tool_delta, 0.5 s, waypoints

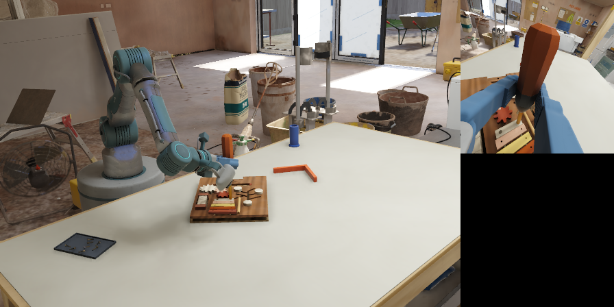R -18 554 1454, 64 35 68, 73 0 -68, 33. Base. Camera 713, -2 34 94, 100 5 0

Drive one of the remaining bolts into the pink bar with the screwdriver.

R503500499503500499486
